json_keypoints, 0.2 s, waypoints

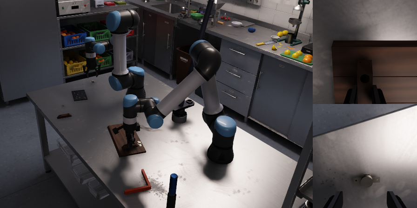R 219 -793 828, 2 8 -100, -96 28 0, 63. L 454 84 808, -1 0 -100, -31 -95 1, 19. Camera 1267 1269 1892, -56 -67 -50, -79 62 5
{"right": {"points": [217.0, -803.5, 947.2, 259.2, -805.1, 827.4, 179.7, -781.8, 827.8]}, "left": {"points": [454.7, 84.3, 928.3, 447.5, 65.1, 808.5, 459.6, 102.5, 808.2]}}

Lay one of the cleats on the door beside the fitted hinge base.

{"right": {"points": [212.6, -806.5, 935.3, 254.8, -808.2, 815.6, 174.7, -786.8, 815.7]}, "left": {"points": [454.7, 83.8, 928.4, 450.5, 73.9, 808.4, 456.7, 93.0, 808.3]}}
